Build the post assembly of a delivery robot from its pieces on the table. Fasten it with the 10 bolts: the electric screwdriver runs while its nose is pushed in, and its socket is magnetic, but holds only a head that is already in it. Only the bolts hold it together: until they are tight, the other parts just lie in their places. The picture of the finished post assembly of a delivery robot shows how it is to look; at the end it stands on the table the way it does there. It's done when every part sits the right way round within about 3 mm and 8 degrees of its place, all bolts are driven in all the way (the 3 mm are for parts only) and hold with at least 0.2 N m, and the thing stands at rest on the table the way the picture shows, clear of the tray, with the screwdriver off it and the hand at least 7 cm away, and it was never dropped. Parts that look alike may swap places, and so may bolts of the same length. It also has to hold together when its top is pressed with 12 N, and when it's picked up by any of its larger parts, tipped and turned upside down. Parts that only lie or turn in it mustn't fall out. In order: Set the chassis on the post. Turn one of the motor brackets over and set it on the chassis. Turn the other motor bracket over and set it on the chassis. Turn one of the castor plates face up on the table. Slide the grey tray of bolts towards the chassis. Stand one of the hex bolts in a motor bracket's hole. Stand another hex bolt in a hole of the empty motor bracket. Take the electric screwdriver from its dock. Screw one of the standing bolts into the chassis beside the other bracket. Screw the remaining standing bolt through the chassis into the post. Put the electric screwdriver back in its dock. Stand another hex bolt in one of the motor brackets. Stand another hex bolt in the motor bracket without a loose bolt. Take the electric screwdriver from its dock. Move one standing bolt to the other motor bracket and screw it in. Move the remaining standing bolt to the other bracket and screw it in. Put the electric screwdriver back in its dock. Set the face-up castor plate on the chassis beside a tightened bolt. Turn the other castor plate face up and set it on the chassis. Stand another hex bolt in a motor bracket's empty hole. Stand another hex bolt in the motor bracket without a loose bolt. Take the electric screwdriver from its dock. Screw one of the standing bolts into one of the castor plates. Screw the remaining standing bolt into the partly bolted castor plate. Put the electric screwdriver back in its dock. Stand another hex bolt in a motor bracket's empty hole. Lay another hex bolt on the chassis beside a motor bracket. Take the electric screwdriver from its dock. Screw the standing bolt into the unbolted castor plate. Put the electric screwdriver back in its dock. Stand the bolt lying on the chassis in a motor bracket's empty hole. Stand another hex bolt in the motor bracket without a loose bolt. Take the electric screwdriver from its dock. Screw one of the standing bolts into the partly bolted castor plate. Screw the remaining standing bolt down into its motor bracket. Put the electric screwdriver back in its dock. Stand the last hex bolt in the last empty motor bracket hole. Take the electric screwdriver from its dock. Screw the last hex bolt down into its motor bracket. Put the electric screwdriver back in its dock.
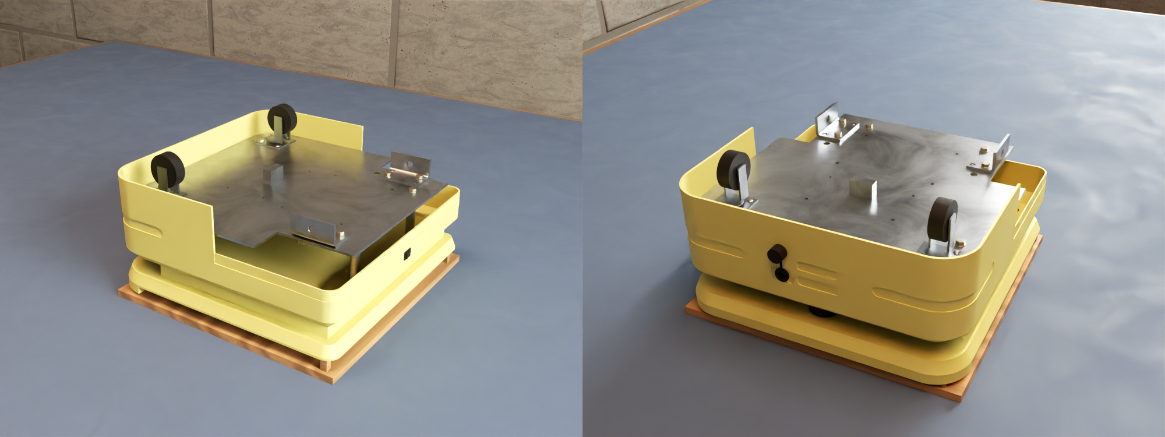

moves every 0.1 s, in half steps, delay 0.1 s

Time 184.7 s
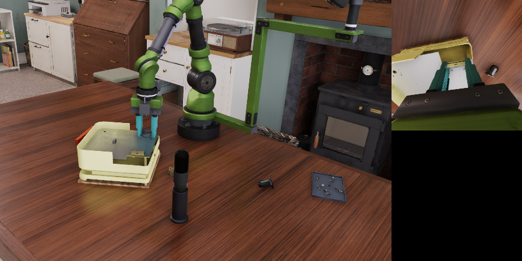C524 R467631532500600501600500492036e498523582

R500498500
R500482500
R500462500500500500504
R500450500
R500448500
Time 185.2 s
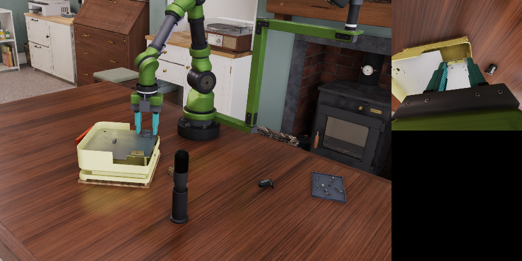C524 R467627532500600500600500492044e501522584

R500456500
R500470500
R500484500
hold
hold
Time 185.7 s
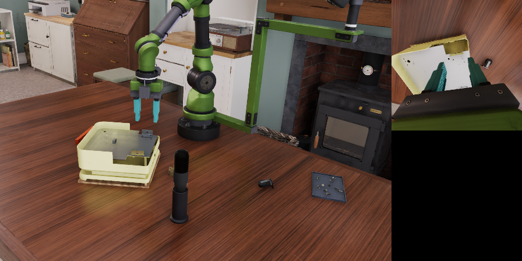C524 R467617532500600500600500492048e507521587

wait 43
R501500498500500500492
R509502488501506496500
R519502473501514492500
R532504457502522488500
R541506445506526485500
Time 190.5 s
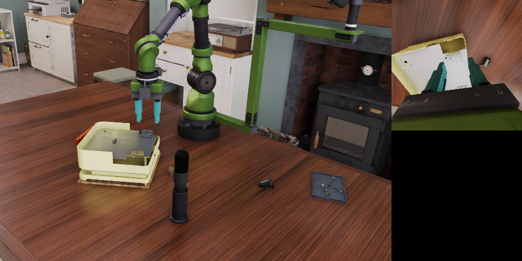C524 R469618530502600501599498487041e504522586

R547508441507528483500
R549508440507530483500
R553506441507532481500
R557506443509530482500
R558508445511530483500
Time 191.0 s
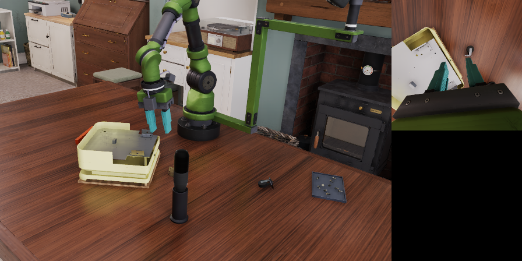C524 R481619514518598505591485461040e494525576

R559508448511530483500
R560508450511530483500
R564508452512530485500
R566508457515528484500
R569510460515528484500
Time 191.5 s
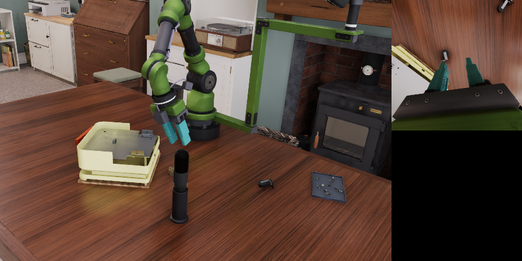C524 R497622501534594508574479436040e488531564

R569510465515528484500
R572510468517528485500
R574510475517528485500
R576512480518528486500
R576514487519526484500
